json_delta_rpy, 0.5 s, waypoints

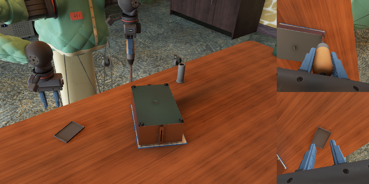R 659 -378 210, -1 1 -100, -47 -88 -1, 34. L 616 4 318, 0 1 -100, -87 50 0, 35. Camera 1476 -538 791, -68 46 -57, 56 83 0

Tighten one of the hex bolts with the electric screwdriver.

{"right": {"position": {"x": -0.1, "y": 0.2, "z": 0.2}}, "left": {"position": {"x": 3.4, "y": 6.3, "z": -7.1}, "rotation": {"roll": -0.4, "pitch": 0.3, "yaw": 0.0}, "grip": 0.23}}
